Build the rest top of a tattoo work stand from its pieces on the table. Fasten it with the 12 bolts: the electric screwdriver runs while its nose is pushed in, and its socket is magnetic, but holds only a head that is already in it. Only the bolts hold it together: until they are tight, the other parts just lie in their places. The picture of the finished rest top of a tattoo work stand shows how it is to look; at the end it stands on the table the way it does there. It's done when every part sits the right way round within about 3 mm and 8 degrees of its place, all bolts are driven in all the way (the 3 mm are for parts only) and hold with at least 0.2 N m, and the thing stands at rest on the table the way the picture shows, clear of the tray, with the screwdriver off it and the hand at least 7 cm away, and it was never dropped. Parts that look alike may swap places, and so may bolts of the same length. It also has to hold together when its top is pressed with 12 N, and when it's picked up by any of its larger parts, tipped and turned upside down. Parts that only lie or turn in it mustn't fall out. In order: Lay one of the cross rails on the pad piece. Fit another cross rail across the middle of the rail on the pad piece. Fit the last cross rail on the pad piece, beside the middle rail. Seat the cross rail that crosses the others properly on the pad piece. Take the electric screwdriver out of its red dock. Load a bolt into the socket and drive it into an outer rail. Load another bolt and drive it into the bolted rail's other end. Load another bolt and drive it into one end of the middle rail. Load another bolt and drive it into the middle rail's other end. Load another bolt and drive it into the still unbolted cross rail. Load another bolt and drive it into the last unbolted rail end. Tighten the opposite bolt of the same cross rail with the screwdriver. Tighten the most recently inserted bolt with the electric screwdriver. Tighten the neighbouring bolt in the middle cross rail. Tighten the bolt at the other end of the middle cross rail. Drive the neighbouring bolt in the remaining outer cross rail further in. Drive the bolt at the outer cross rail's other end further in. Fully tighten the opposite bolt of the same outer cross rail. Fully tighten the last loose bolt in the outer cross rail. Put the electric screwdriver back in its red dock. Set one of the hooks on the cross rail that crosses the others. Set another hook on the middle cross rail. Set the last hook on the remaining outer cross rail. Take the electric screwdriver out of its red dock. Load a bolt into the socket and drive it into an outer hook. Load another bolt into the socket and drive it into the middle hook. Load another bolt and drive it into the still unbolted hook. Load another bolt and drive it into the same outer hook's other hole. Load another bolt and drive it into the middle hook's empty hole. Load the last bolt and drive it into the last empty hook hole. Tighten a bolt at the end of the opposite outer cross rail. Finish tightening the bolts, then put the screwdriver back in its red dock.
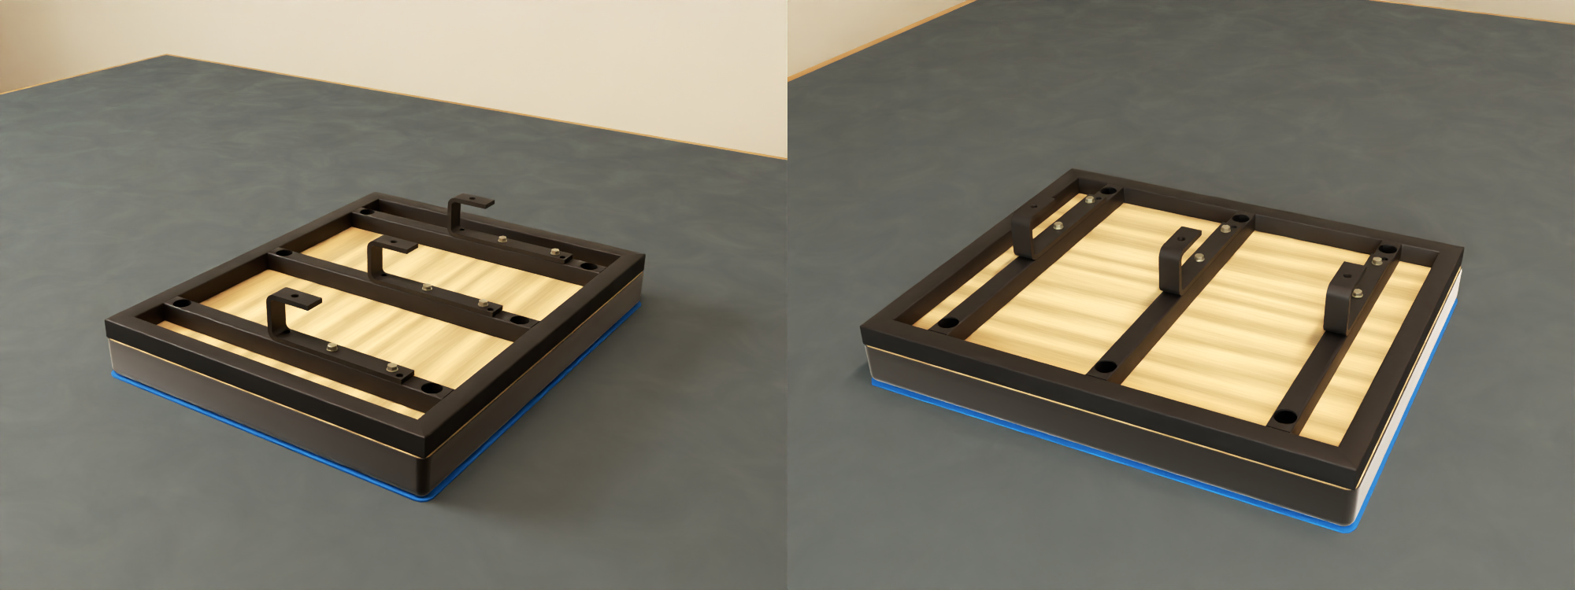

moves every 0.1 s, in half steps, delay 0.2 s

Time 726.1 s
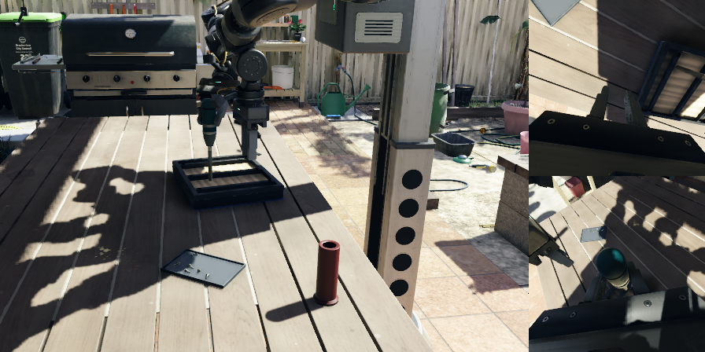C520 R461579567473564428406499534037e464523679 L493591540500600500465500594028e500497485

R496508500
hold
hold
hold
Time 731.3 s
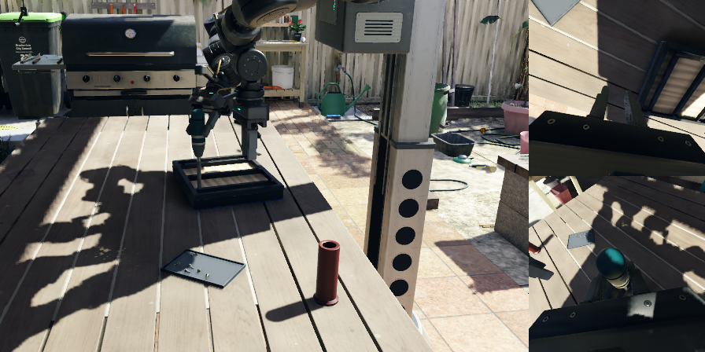C520 R458585566469563429408500540037e466528678 L493591540500600500465500594028e500497485

R498502500500500500500
R498500500
R500500500502500502500
hold
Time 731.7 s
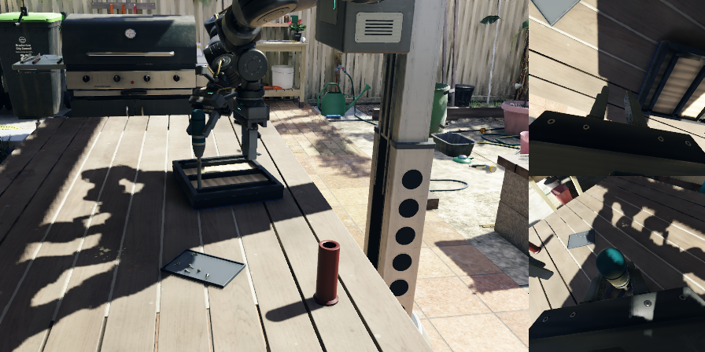C520 R458585566469563429408499539037e466528678 L493591540500600500465500594028e500497485

hold
R500498502500500500500
hold
hold
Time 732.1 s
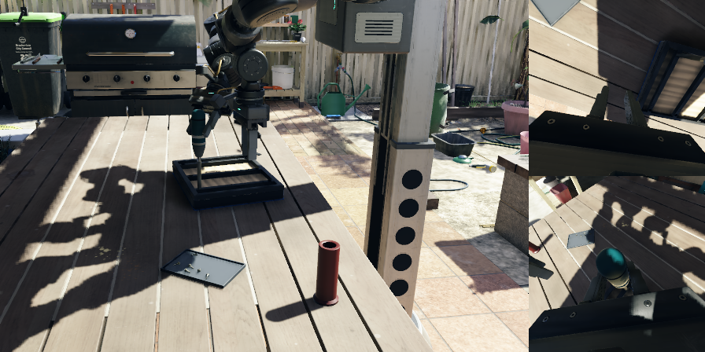C520 R458585566468563429408499540037e466528678 L493591540500600500465500594028e500497485

hold
hold
hold
R500500500
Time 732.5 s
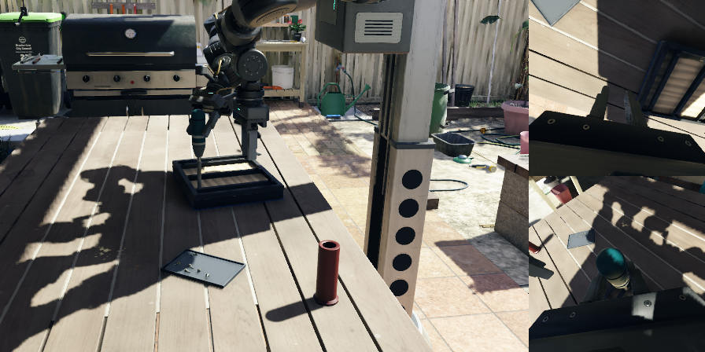C520 R458585566469563429408499540037e466528678 L493591540500600500465500594028e500497485

R500504500
R500506500
hold
R500506502
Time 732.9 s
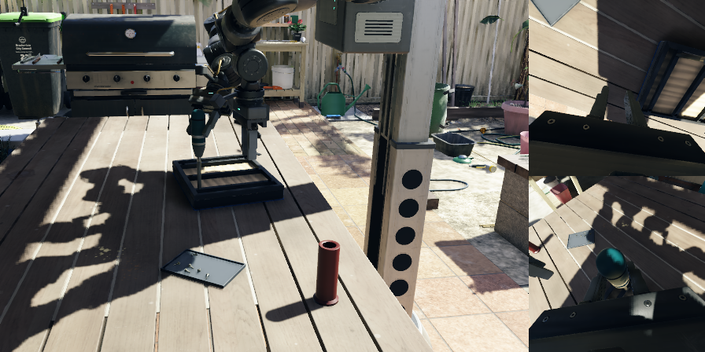C520 R458585566469563429408499540037e466528678 L493591540500600500465500594028e500497485

hold
hold
hold
R500502500
